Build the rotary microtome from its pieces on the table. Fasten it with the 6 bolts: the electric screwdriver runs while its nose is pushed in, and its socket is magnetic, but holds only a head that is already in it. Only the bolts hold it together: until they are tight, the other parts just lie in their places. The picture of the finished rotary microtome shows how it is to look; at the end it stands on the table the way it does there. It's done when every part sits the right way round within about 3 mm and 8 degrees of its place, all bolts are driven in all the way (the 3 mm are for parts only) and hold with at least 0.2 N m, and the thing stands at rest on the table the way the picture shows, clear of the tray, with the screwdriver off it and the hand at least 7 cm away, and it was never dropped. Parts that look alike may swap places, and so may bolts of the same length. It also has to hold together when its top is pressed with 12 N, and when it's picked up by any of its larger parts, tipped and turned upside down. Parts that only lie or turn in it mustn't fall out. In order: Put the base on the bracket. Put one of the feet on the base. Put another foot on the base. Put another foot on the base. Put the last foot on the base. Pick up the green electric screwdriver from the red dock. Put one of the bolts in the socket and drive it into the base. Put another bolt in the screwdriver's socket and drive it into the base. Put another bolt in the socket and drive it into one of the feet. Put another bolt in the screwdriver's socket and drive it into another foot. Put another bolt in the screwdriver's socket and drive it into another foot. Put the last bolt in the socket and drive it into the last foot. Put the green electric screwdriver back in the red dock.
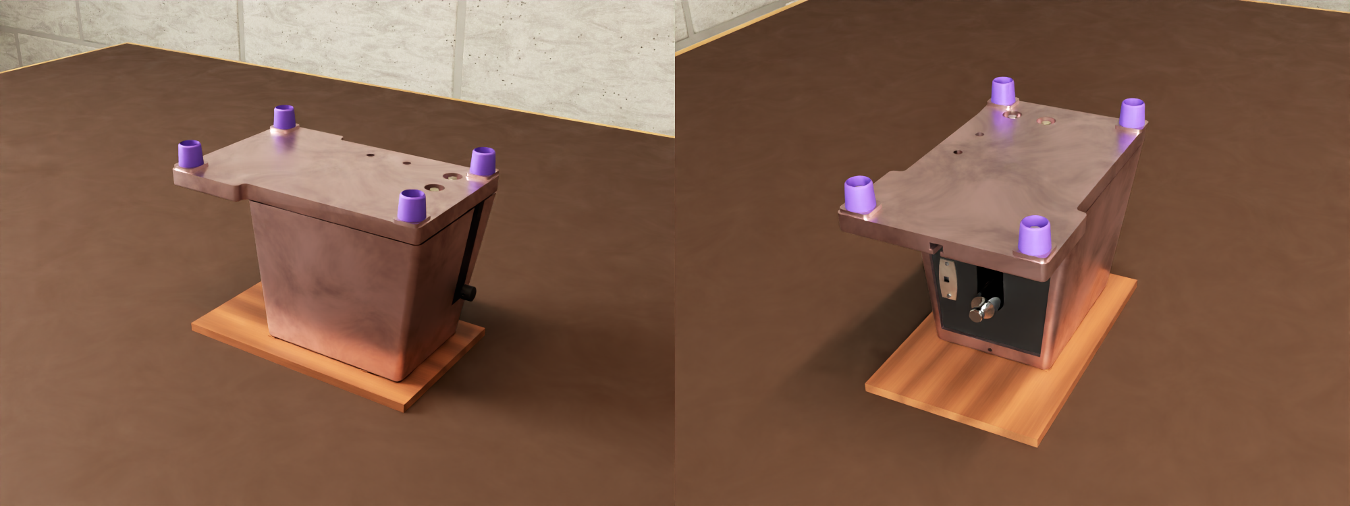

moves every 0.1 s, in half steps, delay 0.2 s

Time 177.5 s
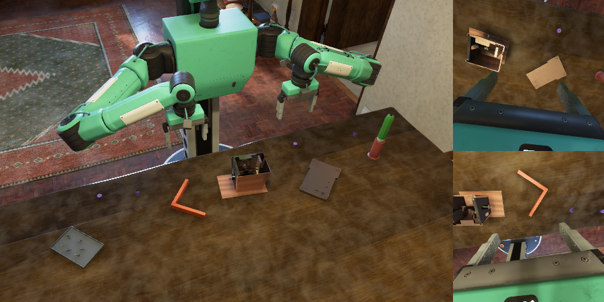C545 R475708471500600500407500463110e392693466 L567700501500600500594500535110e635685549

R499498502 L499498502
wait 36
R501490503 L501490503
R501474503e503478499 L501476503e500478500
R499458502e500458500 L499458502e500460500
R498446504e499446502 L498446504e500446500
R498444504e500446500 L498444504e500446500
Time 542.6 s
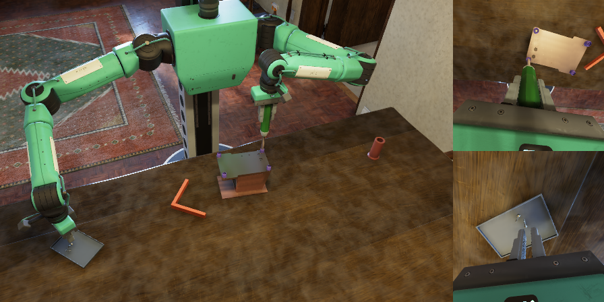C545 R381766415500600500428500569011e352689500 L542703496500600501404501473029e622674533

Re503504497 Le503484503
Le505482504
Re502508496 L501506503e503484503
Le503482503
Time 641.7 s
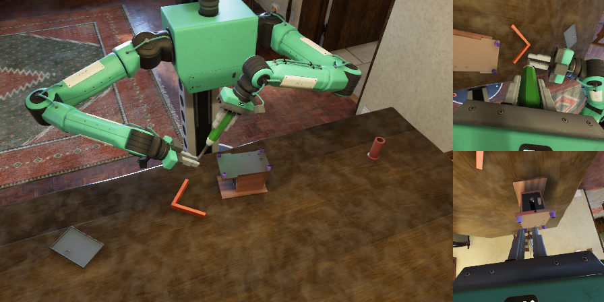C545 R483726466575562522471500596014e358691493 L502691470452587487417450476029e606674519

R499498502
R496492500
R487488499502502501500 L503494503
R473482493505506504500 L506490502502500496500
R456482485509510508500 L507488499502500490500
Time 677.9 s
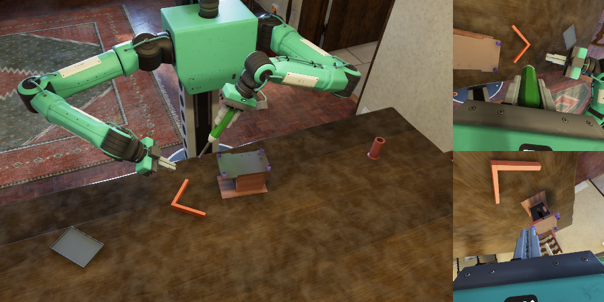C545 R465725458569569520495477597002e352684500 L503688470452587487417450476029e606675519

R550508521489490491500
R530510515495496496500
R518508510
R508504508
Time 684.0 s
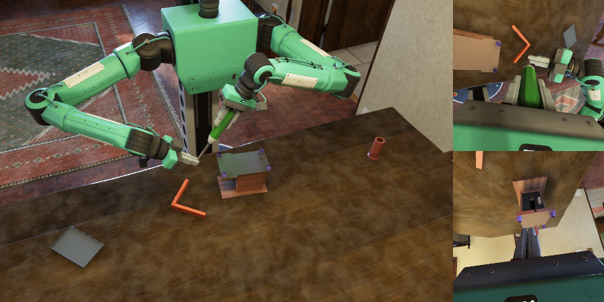C545 R483725466575562522472500596002e358690493 L503688470452587487417450476029e605676519

L496508500
L493510501
L493508501
L495506502
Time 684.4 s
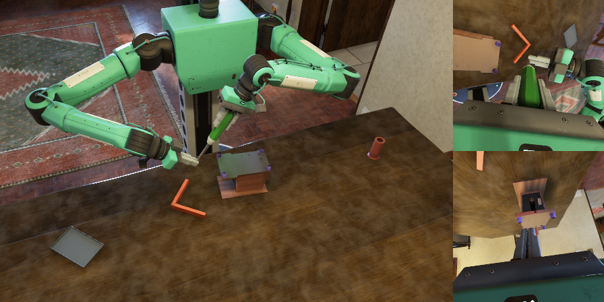C545 R483726466575562522472500596002e358690493 L503690470452587487417450476029e605677519

hold
L497504503
hold
hold
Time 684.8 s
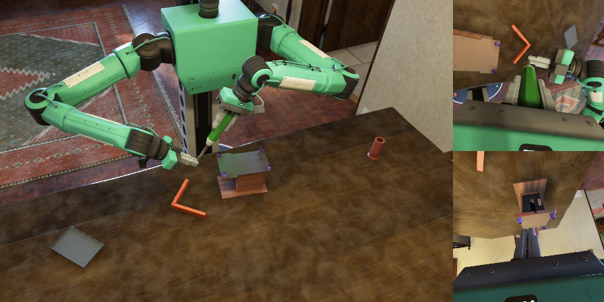C545 R483726466575563522472500596002e358690493 L502691470452587487416451476029e605677518

L500500504
L502498505
L502496505
L503494503
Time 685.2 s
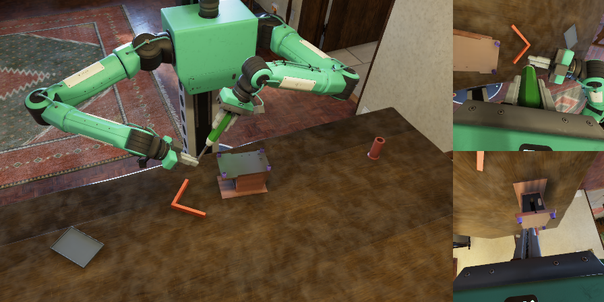C545 R483726466575563522472500596002e358690493 L502691470452587487417451476029e605677518

hold
hold
hold
hold
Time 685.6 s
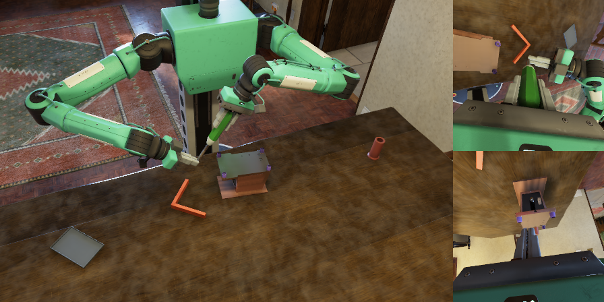C545 R483726466575562522472500596001e358690493 L502690470452587487417450476029e605677519

hold
hold
hold
hold
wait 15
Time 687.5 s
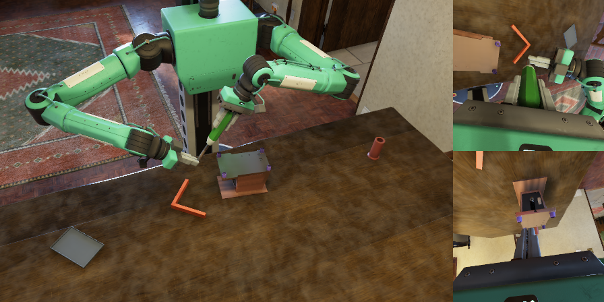C545 R483726466575562522472500596001e358690493 L502690470452587487417450476029e605677519

R501496503500500500514
R503498503500500500513
hold
R501500503
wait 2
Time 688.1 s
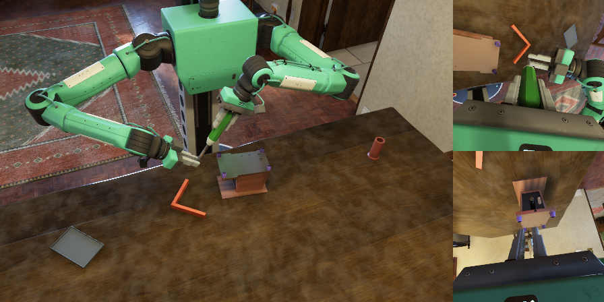C545 R484725466575562522472500596014e358691493 L502691470452587487417450476029e605677518

hold
R496494500
R487488499
R471482496498500504500 L502492510501500498500
R452478495497500512500 L504488515501500494500
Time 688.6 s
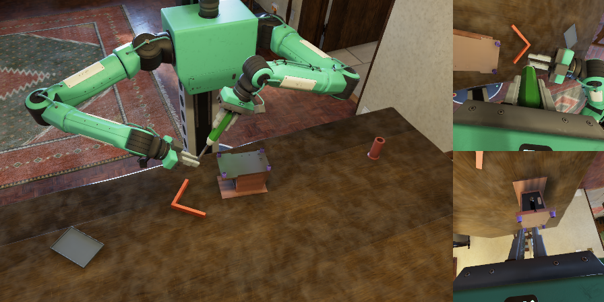C545 R483725466575562522472500596014e358690493 L502691470452587487417450476029e605677518

R428474491492500523500 L504484526503500484500
R407472488489500536500 L504482537506500476500
R399476487487500545500 L500484546509500469500
R400486485486500546500 L498490549511500465500
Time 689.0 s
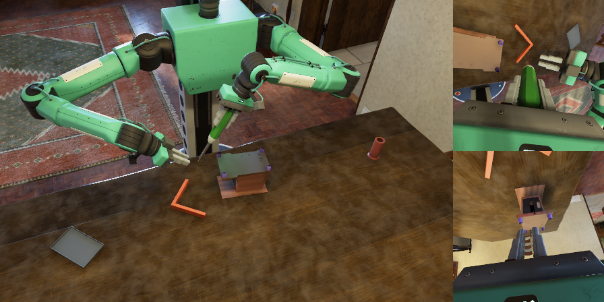C545 R473721464570569520472500596014e354686498 L503689472457590488414456476029e604674518

R420498489490500539500 L497498547511500464500
R444506493493500527500 L498508545511500464500
R470506498495500515500 L498516540509500469500e458464486
L496522533506500476500e471466492
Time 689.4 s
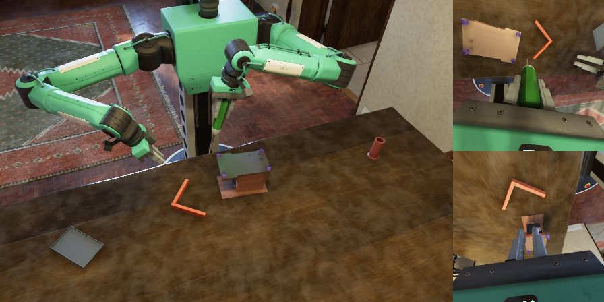C545 R454719461547587513472500596014e350681502 L502688482480598495406480473029e597662515

L499524523505500485500e484470497
R503498503 L502522516e493478501
L502516510501500498500
R501498503 L503506503
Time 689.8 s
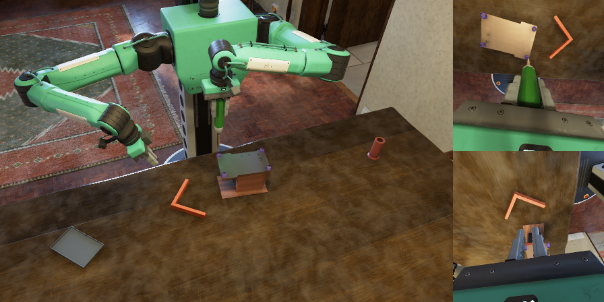C545 R450719460541591512472500596014e349680503 L501693488499600500404499473029e590655513

L502502501
hold
hold
hold
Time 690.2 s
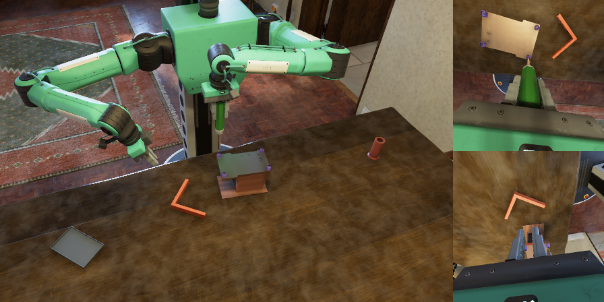C545 R450720460541591512472500596014e349680503 L502696489500600501404500473029e591654513

hold
hold
hold
hold
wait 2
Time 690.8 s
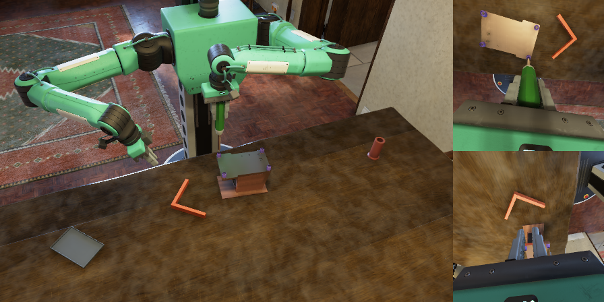C545 R450720460541591512472500596014e349680503 L502696488500600501404500473029e591654513

hold
hold
hold
hold
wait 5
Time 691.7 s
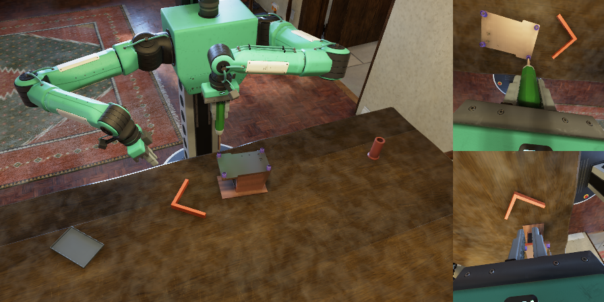C545 R450720460541591512472500596014e349680503 L502696488500600501404500473029e591654513

hold
hold
hold
hold
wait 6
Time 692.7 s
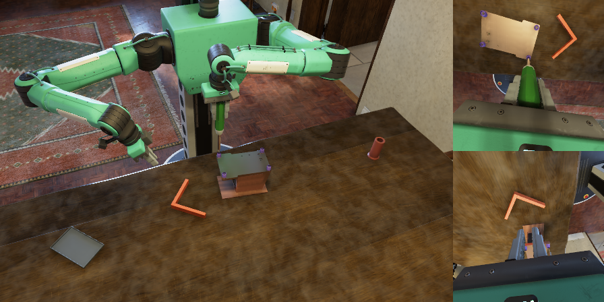C545 R450720460541591512472500596014e349680503 L502696488500600501404500473029e591654513

L500498504
L500502504
L500506504
L501508503
L501506503
L501506503
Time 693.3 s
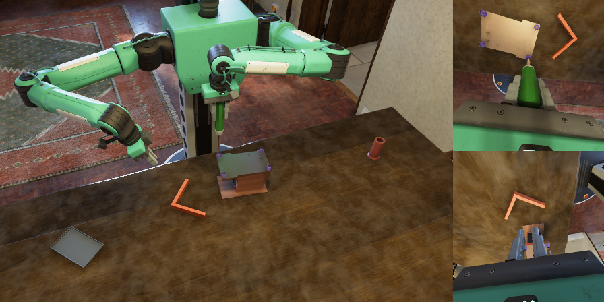C545 R450720460541591512472500596014e349680503 L502697489500600501404500473029e591655513

L503506503
L503506503
L503506503
L501496503
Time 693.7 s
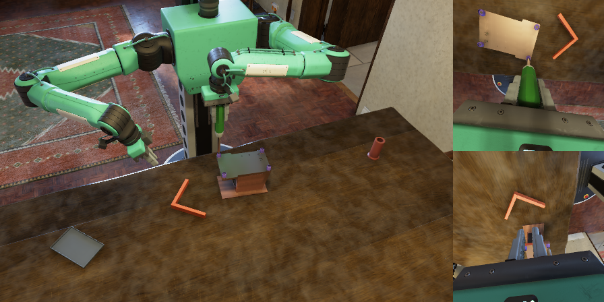C545 R450720460541591512472500596014e349680503 L502699489500600501404500473029e591656513

hold
hold
hold
hold
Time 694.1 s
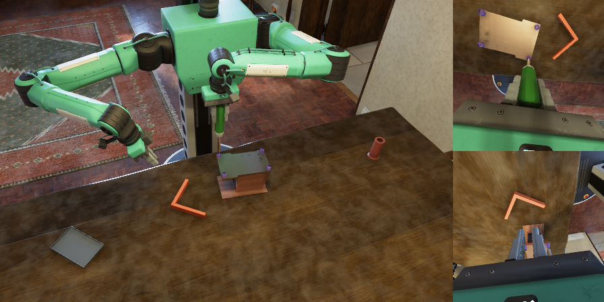C545 R450720460541591512472500596014e349680503 L502699489500600501404500473029e591656513

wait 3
L503500503
L503504503
L501496503
L501496503
hold
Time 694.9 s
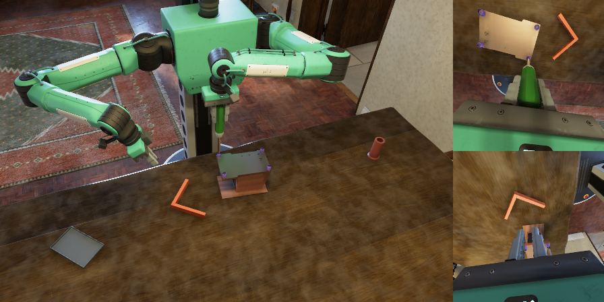C545 R450720460541591512472500596014e349680503 L502699489499600501404499473029e591657513

hold
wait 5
L500494504
L500492504
L501490503
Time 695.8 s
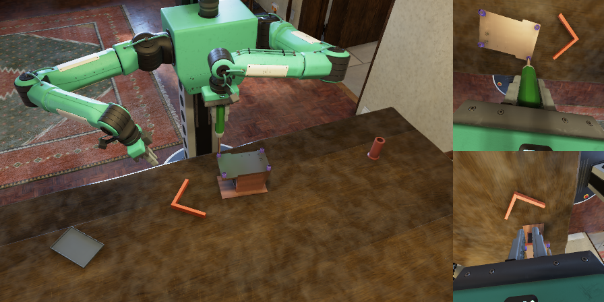C545 R450720460541591512472500596014e349680503 L502699489500600501404500473029e591657513

hold
L499496502
L499502502
L501504503
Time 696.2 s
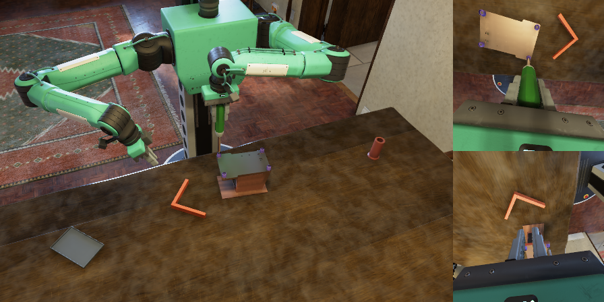C545 R450720460541591512472500596014e349680503 L502698489500600501404500473029e591656513

L503506503
L503506503
L501496503
hold
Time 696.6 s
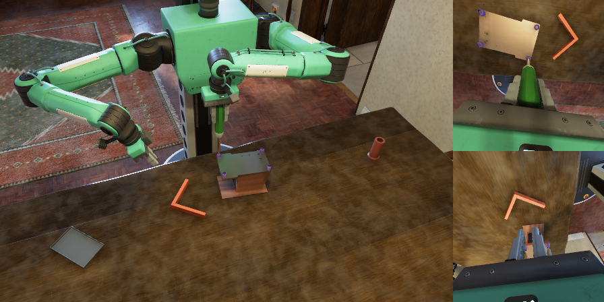C545 R450720460541591512472500596014e349680503 L502699488499600501404500473029e591657513

hold
hold
hold
hold
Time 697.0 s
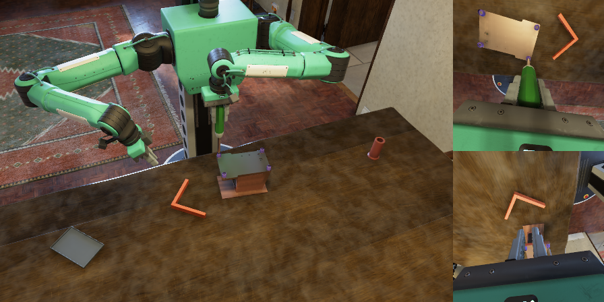C545 R450720460541591512472500596014e349680503 L502699488500600501404500473029e591657513

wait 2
L501494503
L500492504
L500490504
hold
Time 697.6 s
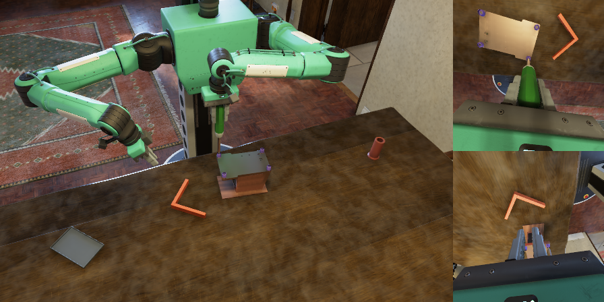C545 R450720460541591512472500596014e349680503 L502699488500600501404500473029e591657513

hold
L500500504
L502502505
L502506505
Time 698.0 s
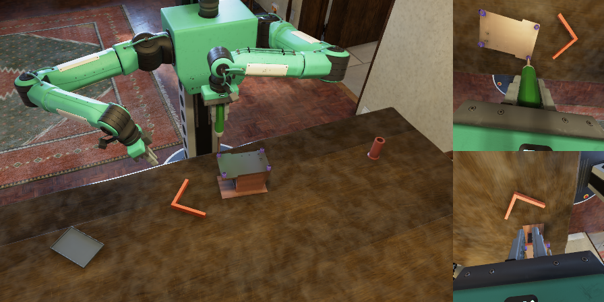C545 R450720460541591512472500596014e349680503 L501698489500600501404500473029e591656513

L501506503
L501496503
hold
hold
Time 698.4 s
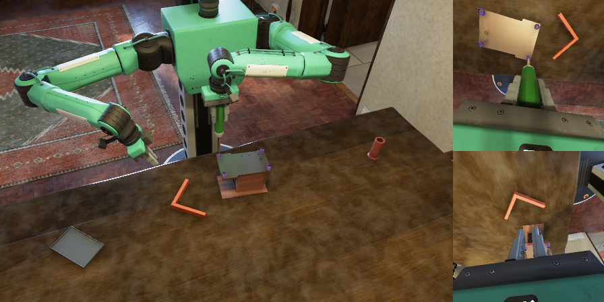C545 R450720460541591512472500596014e349680503 L501699489500600501404500473029e591657513

hold
hold
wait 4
L501494503
L501492503
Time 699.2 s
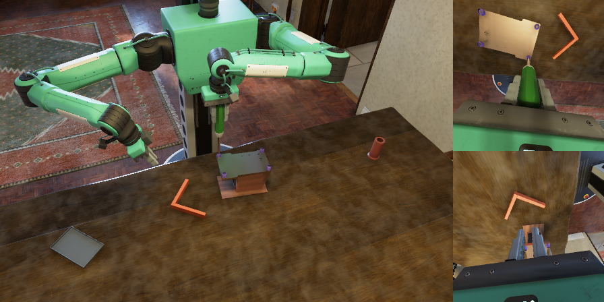C545 R450720460541591512472500596014e349680503 L501699489500600501404500473029e591657513

L501490503
hold
L501496503
L501500503
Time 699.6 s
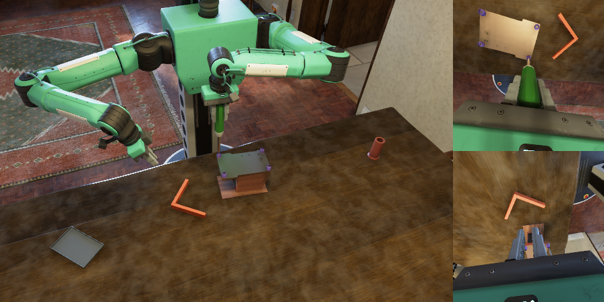C545 R450720460541591512472500596014e349680503 L501698489500600501404500473029e591657513

L501504503
L503506503
L503508503
L501496503
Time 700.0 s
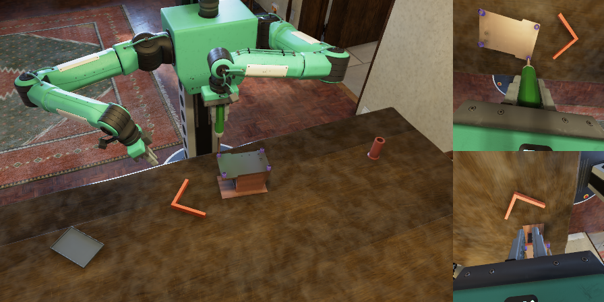C545 R450720460541591512472500596014e349680503 L501699489500600501404500473029e591657513

hold
hold
hold
hold
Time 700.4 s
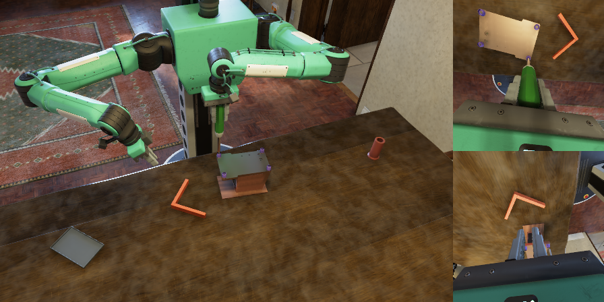C545 R450720460541591512472500596014e349680503 L501699489500600501404500473029e591657512

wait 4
L503492503
L503490503
hold
L502496501
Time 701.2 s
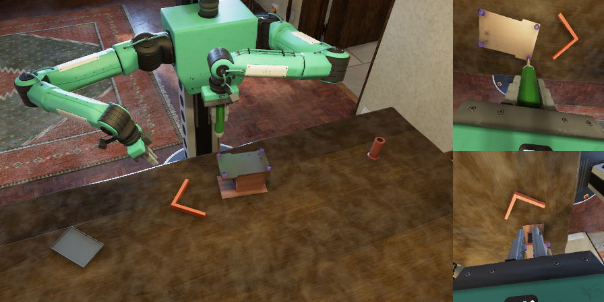C545 R450720460541591512472500596014e349680503 L502699489500600501404500473029e591657513

L502498501
L502500501
L501504503
L501506503
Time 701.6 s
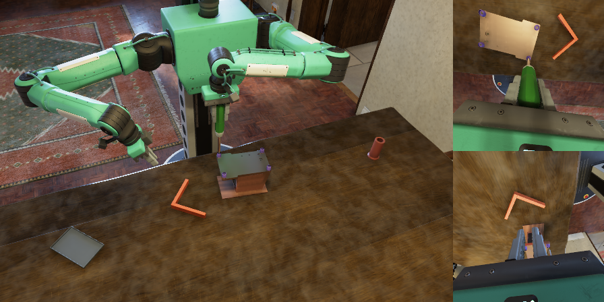C545 R450720460541591512472500596014e349680503 L502698488500600501404500473029e591657513

L501508503
L501508503
L503508503
L503506503
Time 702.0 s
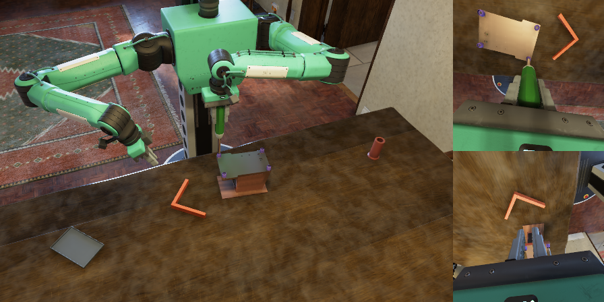C545 R450720460541591512472500596014e349680503 L502700488500600501404500473029e591658512

L501496503
hold
hold
hold
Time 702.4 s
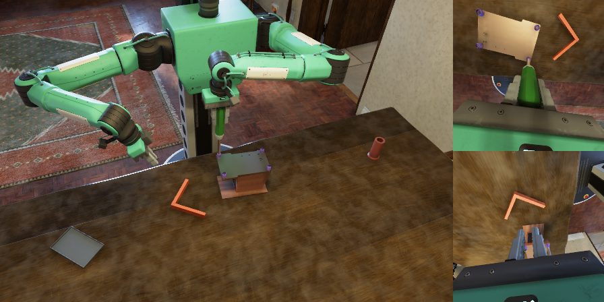C545 R450720460541591512472500596014e349680503 L502701488499600501404499473029e591659512

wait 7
L503494503
L500492504
hold
L498496504
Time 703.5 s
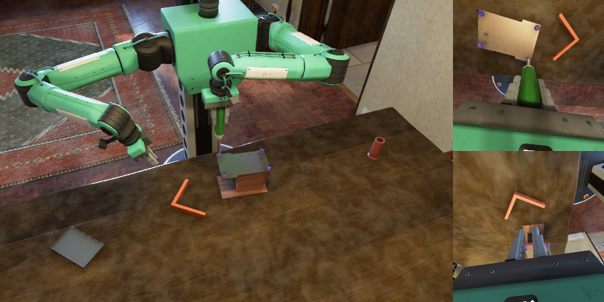C545 R450720460541591512472500596014e349680503 L502701488500600501404500473029e591658512

L500498504
L499500506
L500502504
L500502504
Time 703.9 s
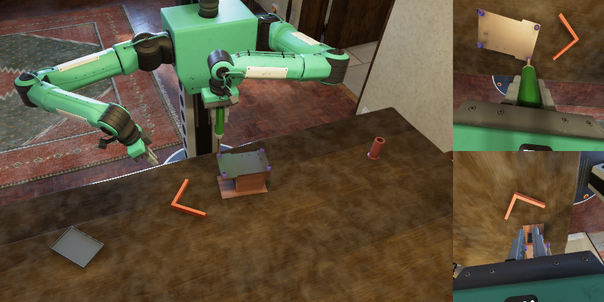C545 R450720460541591512472500596014e349680503 L502700488500600501404500473029e591658512

hold
hold
hold
hold
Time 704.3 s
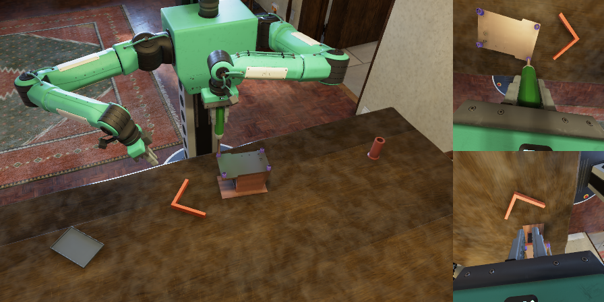C545 R450720460541591512472500596014e349680503 L501701489500600501404500473029e591658512

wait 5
L499500502
L497500503
L497500501
L501500498
L505500498
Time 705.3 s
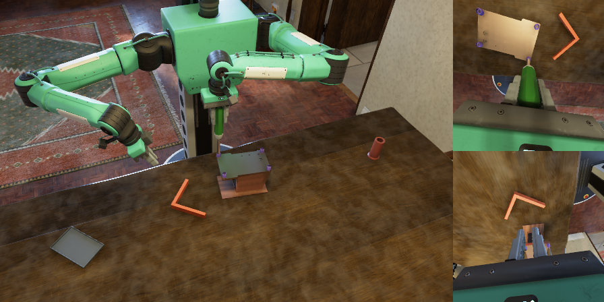C545 R450720460541591512472500596014e349680503 L501701489500600501404500473029e590658512

L506500501
L505500504
L504500506
L501500507
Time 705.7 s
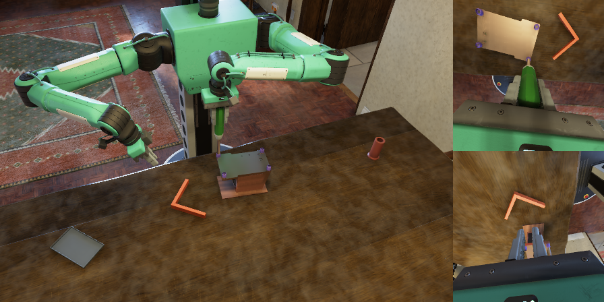C545 R450720460541591512472500596014e349680503 L501701488499600501404499473029e591659512

L499498506
hold
L499500502
L500500500
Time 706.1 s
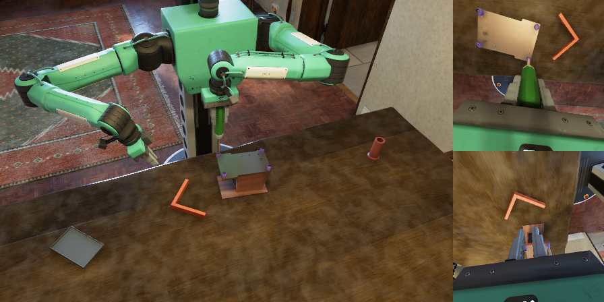C545 R450720460541591512472500596014e349680503 L501701489500600500404500473029e591659512

L501500498
L502500501
L504500502
L505500504
